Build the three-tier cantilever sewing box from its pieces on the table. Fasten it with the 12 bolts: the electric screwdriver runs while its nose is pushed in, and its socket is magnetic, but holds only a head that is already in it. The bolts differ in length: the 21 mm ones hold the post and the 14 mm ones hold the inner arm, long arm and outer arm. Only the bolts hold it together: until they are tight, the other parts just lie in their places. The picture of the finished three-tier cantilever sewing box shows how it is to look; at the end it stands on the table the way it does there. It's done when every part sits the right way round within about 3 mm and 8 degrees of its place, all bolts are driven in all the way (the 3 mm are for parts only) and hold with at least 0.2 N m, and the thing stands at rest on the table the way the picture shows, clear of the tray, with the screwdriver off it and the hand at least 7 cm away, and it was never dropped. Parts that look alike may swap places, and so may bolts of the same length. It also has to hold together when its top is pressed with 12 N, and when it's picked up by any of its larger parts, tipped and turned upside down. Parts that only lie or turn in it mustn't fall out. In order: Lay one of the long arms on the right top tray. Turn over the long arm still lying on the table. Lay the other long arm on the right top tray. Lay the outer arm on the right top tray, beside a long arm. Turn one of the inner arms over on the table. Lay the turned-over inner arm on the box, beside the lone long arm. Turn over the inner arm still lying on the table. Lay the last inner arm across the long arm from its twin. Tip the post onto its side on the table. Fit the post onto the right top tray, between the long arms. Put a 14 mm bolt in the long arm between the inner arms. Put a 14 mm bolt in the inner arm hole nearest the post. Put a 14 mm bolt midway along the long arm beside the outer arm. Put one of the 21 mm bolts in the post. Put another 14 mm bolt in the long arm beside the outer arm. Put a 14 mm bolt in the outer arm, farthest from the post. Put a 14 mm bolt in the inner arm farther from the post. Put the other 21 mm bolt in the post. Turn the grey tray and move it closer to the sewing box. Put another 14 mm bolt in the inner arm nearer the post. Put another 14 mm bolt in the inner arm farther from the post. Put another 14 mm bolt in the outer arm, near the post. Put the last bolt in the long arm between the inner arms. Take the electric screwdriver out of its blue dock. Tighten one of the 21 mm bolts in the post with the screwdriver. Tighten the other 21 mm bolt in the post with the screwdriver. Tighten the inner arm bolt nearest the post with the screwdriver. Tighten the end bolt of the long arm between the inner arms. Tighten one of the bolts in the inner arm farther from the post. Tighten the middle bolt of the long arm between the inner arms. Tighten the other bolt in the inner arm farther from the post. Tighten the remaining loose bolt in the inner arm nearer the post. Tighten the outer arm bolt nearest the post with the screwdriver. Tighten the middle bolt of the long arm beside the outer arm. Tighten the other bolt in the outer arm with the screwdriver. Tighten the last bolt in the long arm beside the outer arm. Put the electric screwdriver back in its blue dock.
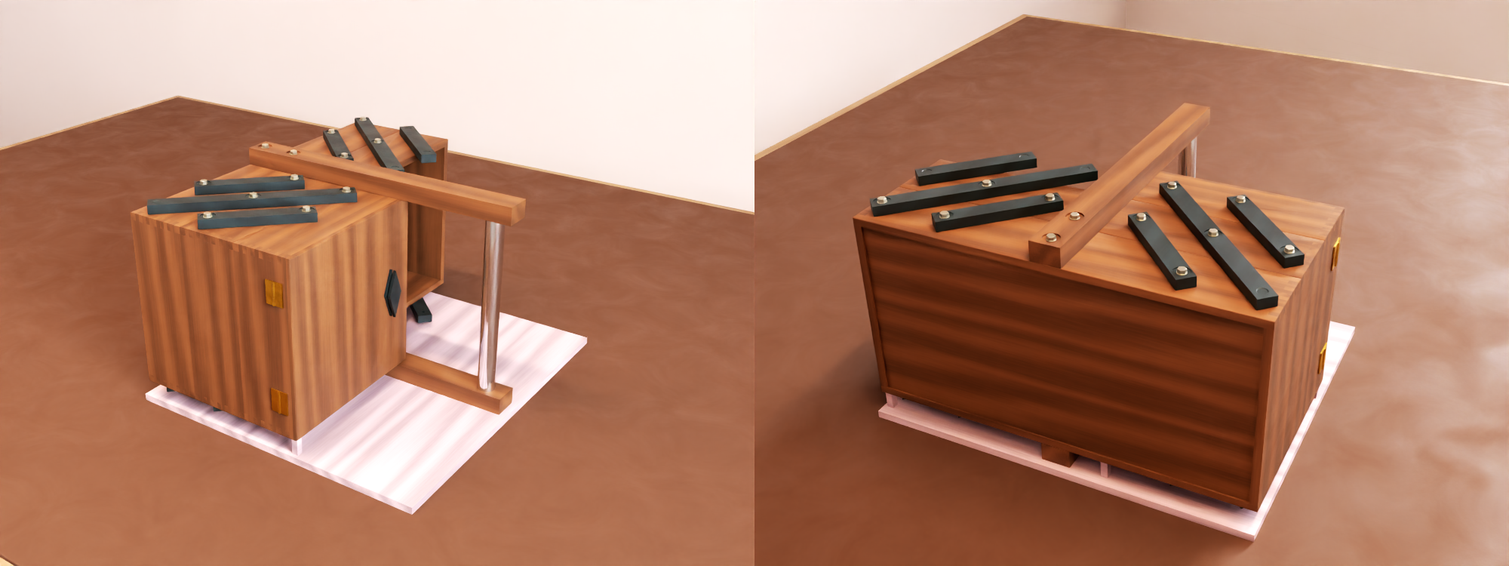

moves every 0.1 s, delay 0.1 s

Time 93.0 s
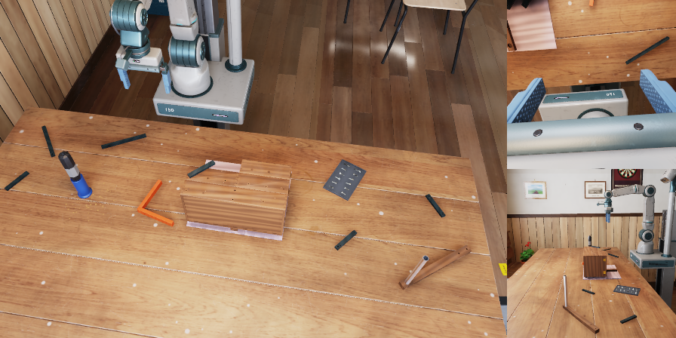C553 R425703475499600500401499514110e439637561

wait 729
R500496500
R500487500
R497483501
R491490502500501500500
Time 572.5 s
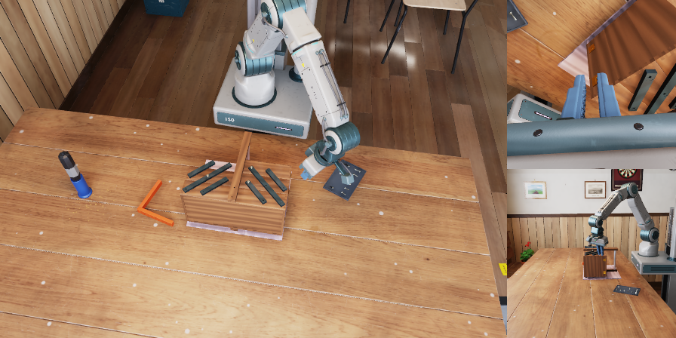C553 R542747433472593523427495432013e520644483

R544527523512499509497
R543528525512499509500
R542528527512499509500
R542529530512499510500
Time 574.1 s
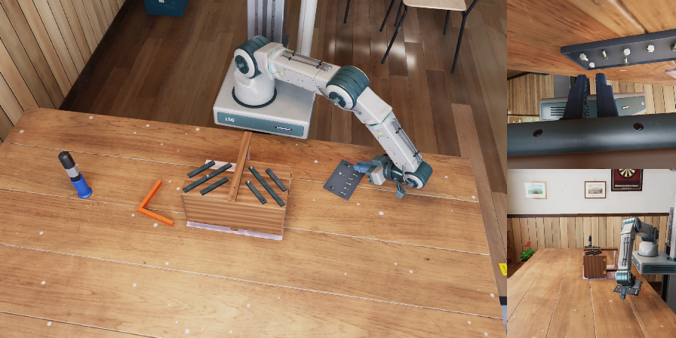C553 R590786472440557557431500427009e566696471

hold
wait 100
R499500501
R494501505
R488503510
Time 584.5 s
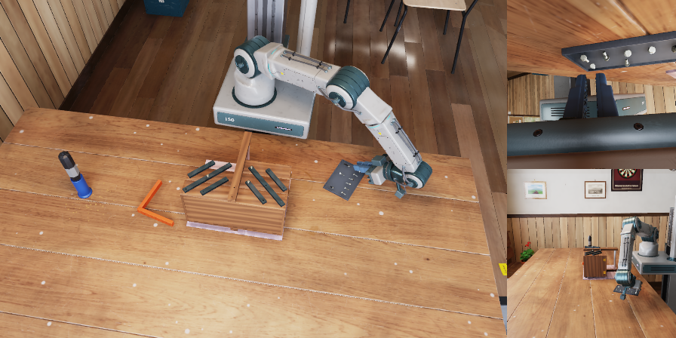C553 R590787473441557557431500428009e565695471

R485504513
R487505512499501500500
R492506507
R496507502
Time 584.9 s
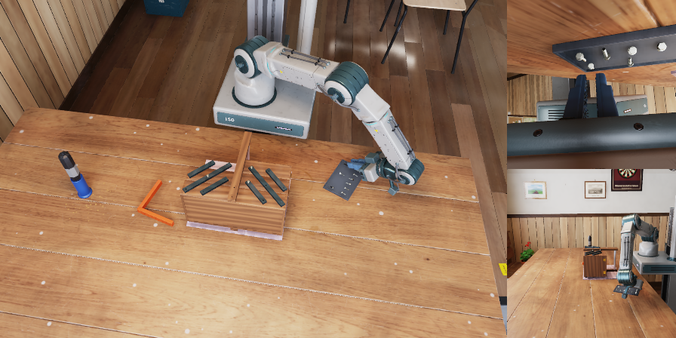C553 R585788477441557557431500428009e564692471

R497505499
R497502498
R497500498
R499501499
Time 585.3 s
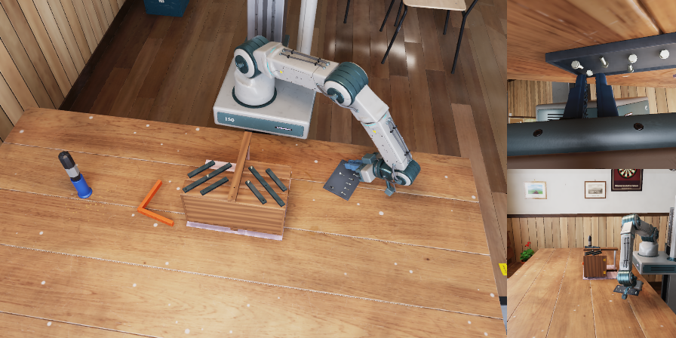C553 R583790477441558557431500428009e564692471

R500503500
R500505500
R500504500
hold
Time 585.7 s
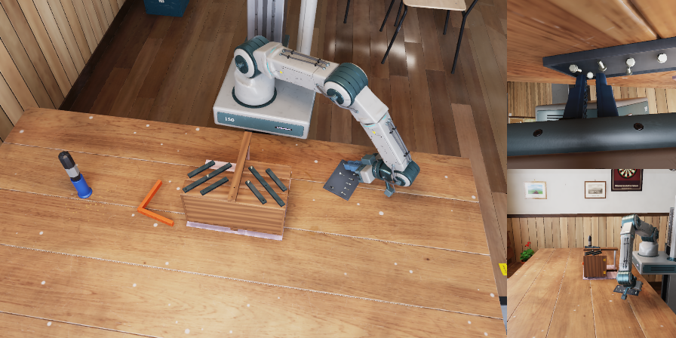C553 R583791477441557557431500428009e564693471

hold
R500501500500500500490
hold
hold
hold
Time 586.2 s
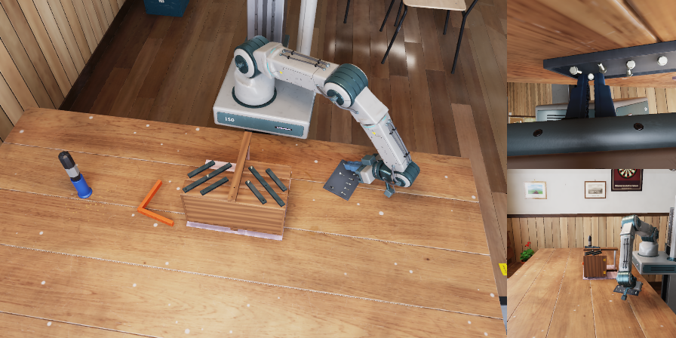C553 R583791477441557557431500428006e564694471

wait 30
R499496500
R499485500499500499500
R497470498499499496500
R494458495497498492500
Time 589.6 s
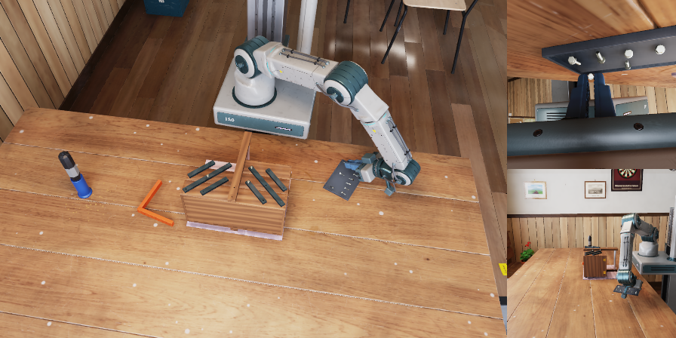C553 R583788477441558556431500428006e563691471

R488452491496498488500
R483451488495497485500
R477453485494496484500
R473456482493496483500
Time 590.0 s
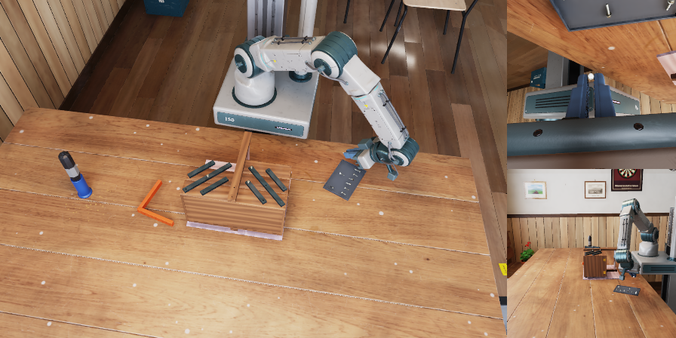C553 R578769473451571551434508425006e552671474

R469460480493496484500
R466464479494496484500
R464468478493495484500
R462470477493495484500
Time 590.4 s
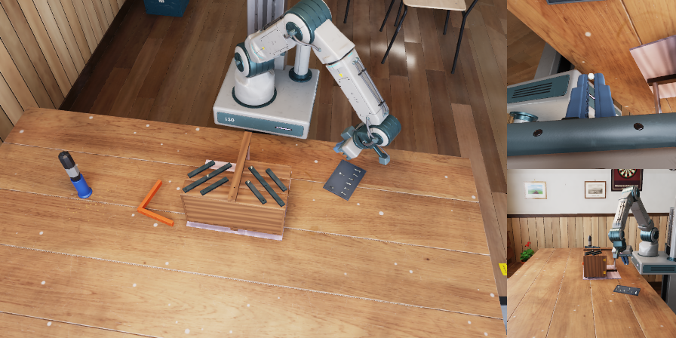C553 R565753465467585541441516420006e533650481

R460472476492495485500
R459473476492495485500
R459476475491495485500
R457478474491494485500
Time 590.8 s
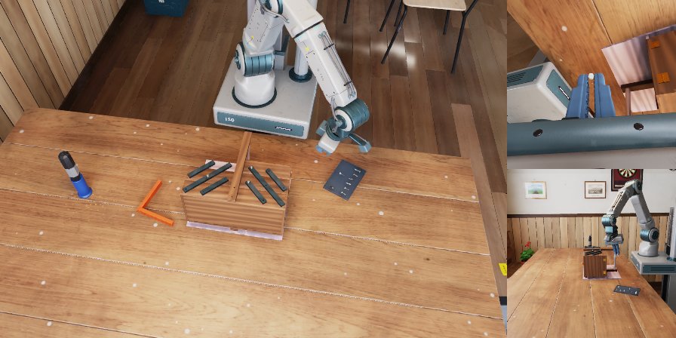C553 R550742455484594530451519415006e516637492

R457481474491494486500
R457482473491494486500
R456484473491495486500
R455485472490495486500
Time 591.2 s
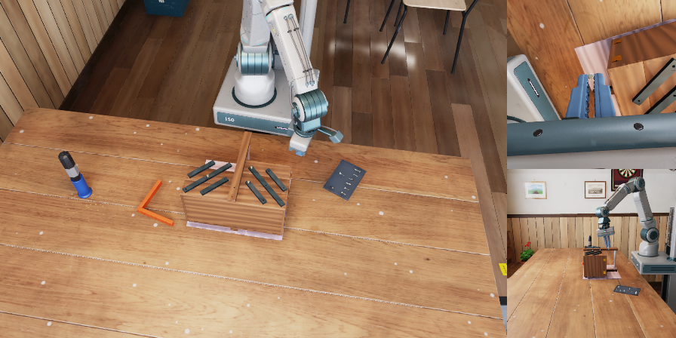C553 R533735444502598517462517409006e504631503

R454487472489494486500
R453489471489494486500
R453492471489494487500
R453495471489494487500
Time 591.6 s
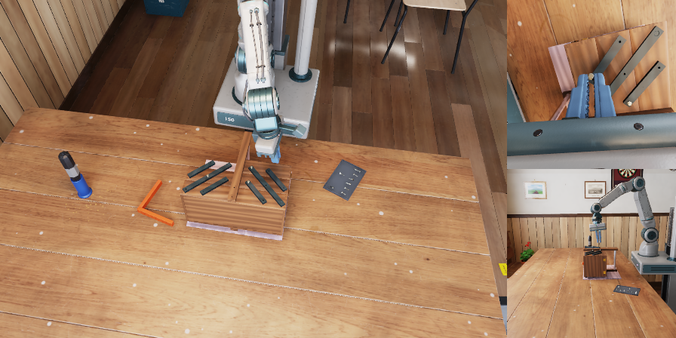C553 R514730432521598504472510405006e496630507

R454498472488495487500
R454501472488495487500
R456506474489495489500
R462511478491496491500
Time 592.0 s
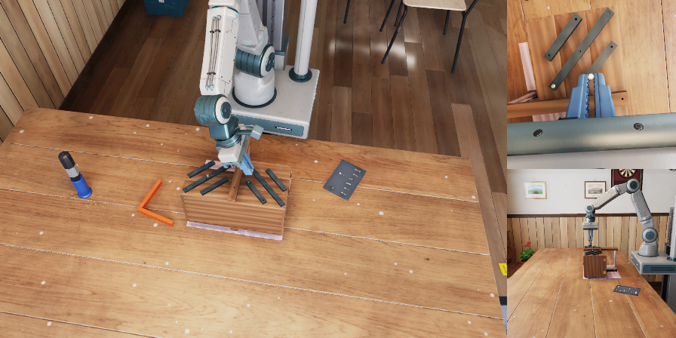C553 R496729420539592492480499402006e486632503

R470516483493497493500
R479519488e483512483
R487520492
R494516496499500500500
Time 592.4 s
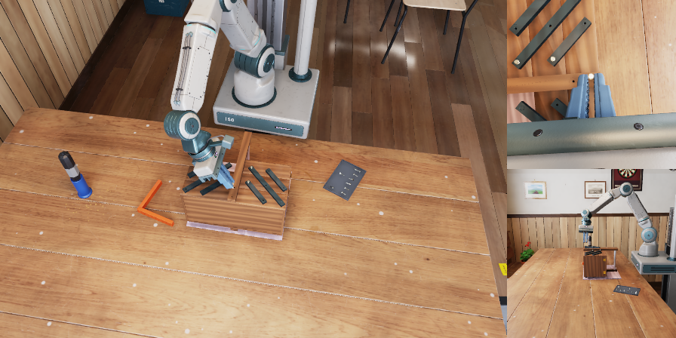C553 R484736414547587486484493402006e476638495

R497511499
hold
hold
hold
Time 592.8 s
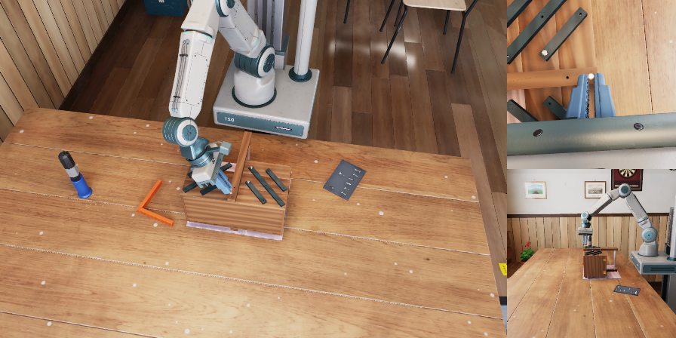C553 R484739413547587485483492402006e474640493

hold
hold
hold
R500500500
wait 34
R500502500
R501506500501500500500
R501508499
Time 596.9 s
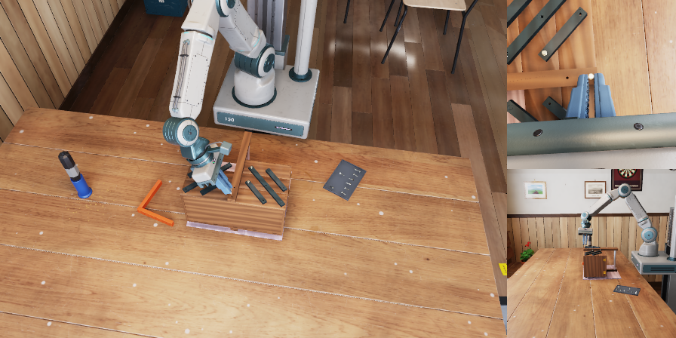C553 R484740413547587486483493402006e474640493

R500507499
R500505500
R500503500
R501502500
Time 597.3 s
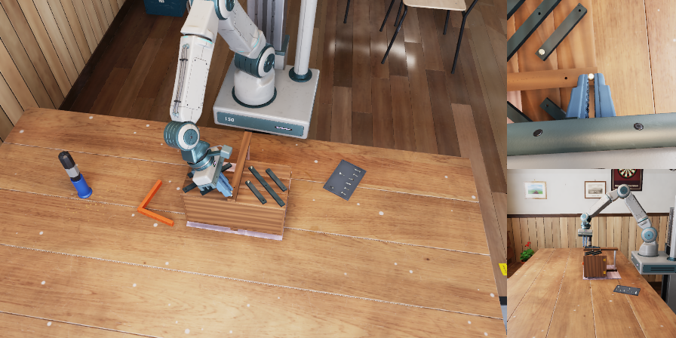C553 R484743413547587486483493402006e474641491

hold
R500501500
hold
R500501500
hold
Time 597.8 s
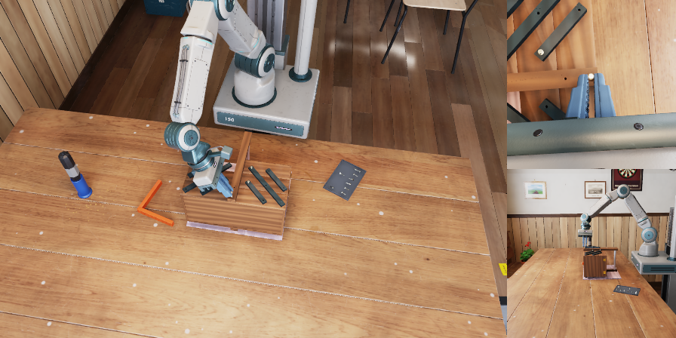C553 R484743413547587486483493402006e473641491

R500501500
R500501500
R500502500
hold
R500502500
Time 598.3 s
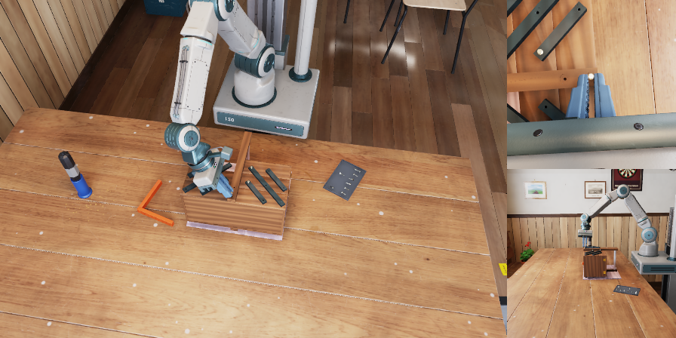C553 R484744413547587486483493402006e473641490

R500501500
hold
hold
hold
hold
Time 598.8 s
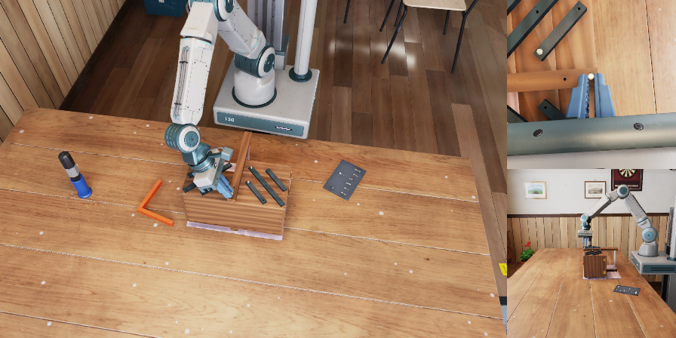C553 R484744413547587486483493402006e473641490

R501502500
R501504500
R501504500
R501502500
hold
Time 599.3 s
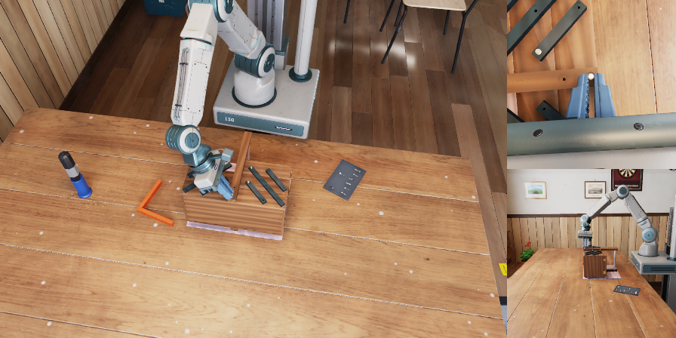C553 R484745413547587486483493402006e473642490

hold
hold
hold
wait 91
R500500500500500500514
